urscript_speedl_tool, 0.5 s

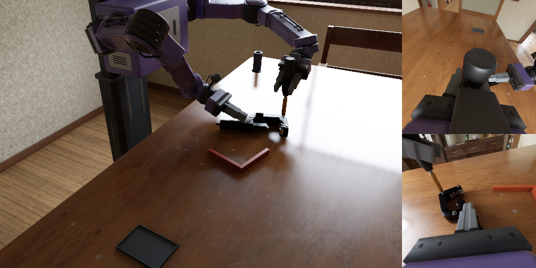R 132 546 982, 83 35 -44, -47 -1 -88, 0. L 256 447 985, -48 42 -77, -85 1 53, 36. Camera 600, -1 53 85, 100 1 0

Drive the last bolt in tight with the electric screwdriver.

speedl(in_tool([0.000, 0.000, 0.000, 0.00, 0.00, 0.00]), a=5) # right
rq_move(255) # right
speedl(in_tool([-0.004, 0.000, 0.001, 0.00, 0.00, 0.00]), a=5) # left
rq_move(184) # left
